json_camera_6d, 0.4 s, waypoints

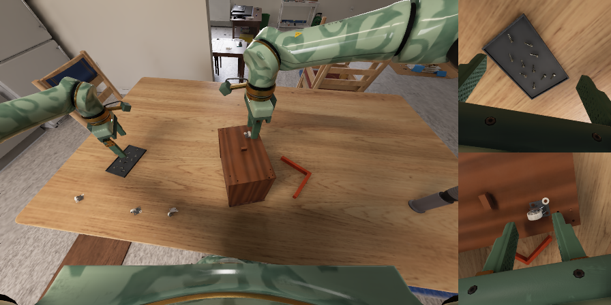R 74 -74 480, -1 59 81, -13 -80 59, 42. L -414 -36 590, 0 59 81, 38 75 -55, 108. Base. Head 0 54. Camera 564, 0 -59 -81
{"right": {"position": [0.074, -0.074, 0.480], "rotation": [-0.991, 0.104, -0.085, -0.134, -0.800, 0.585], "gripper": 0.042}, "left": {"position": [-0.414, -0.036, 0.590], "rotation": [0.925, -0.309, 0.221, 0.379, 0.747, -0.545], "gripper": 0.108}, "base": [0.000, 0.000, 0.000], "head": [0.000, 0.941]}

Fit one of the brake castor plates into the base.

{"right": {"position": [0.073, -0.066, 0.492], "rotation": [-0.989, 0.118, -0.090, -0.148, -0.797, 0.586], "gripper": 0.036}, "left": {"position": [-0.414, -0.036, 0.590], "rotation": [0.925, -0.308, 0.221, 0.379, 0.747, -0.545], "gripper": 0.108}, "base": [0.000, 0.000, 0.000], "head": [0.000, 0.939]}
